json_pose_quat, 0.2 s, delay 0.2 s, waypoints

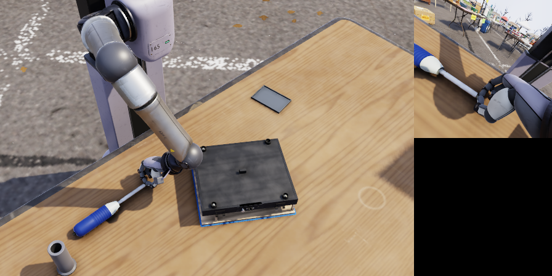R 381 -264 773, 0 -38 -92, -100 -1 0, 0, tips 15 33 90, 17 44 92, 6 37 56, -9 35 50. Base. Camera 996 -594 1788, -48 43 -77, 66 75 1
{"arm": {"position": [0.381, -0.264, 0.773], "rotation": [0.137, 0.699, -0.688, 0.137], "gripper": 0.000, "thumb": [0.015, 0.033, 0.090], "index": [0.017, 0.044, 0.092], "middle": [0.006, 0.037, 0.056], "ring": [-0.009, 0.035, 0.050]}, "base": [0.000, 0.000, 0.000]}

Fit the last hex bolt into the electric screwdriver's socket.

{"arm": {"rotation": [0.132, 0.697, -0.692, 0.135], "thumb": [0.016, 0.036, 0.089], "index": [0.017, 0.041, 0.090]}}
